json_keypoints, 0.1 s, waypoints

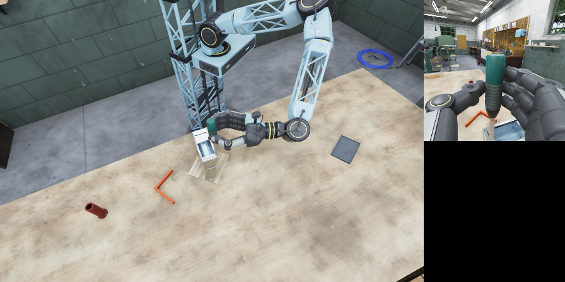R 454 -510 380, -81 -59 3, -59 81 -1, 25, tips 0 -26 175, 30 23 178, 0 23 177, -30 23 178. Base. Camera 770 -830 970, -42 39 -82, 78 62 -10
{"arm": {"points": [551.3, -439.3, 376.7, 467.4, -527.9, 380.1, 440.8, -491.2, 379.7], "thumb": [0.0, -25.6, 175.0], "index": [30.3, 23.1, 177.7], "middle": [0.0, 23.0, 177.5], "ring": [-30.3, 22.8, 178.1]}, "base": [0.0, 0.0, 0.000]}

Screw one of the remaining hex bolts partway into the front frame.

{"arm": {"points": [549.9, -440.2, 372.9, 461.9, -523.2, 377.0, 443.6, -497.8, 376.9], "thumb": [0.0, -2.7, 166.1], "index": [30.3, 10.0, 173.6], "middle": [0.0, 11.4, 174.1], "ring": [-30.3, 8.0, 173.1]}}
